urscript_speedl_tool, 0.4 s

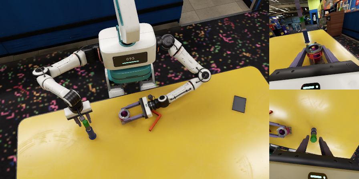R -333 1166 549, 0 100 0, -93 0 -36, 45. L -128 1317 665, -95 22 -22, -23 1 97, 72. Base. Camera 1379, -4 84 54, 100 5 0

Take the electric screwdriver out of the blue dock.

speedl(in_tool([0.000, -0.003, 0.105, 0.00, 0.00, -0.03]), a=5) # right
rq_move(170) # right
speedl(in_tool([0.000, 0.000, 0.000, 0.00, 0.00, 0.00]), a=5) # left
rq_move(124) # left
set_base([0.000, 0.000, 0.000])
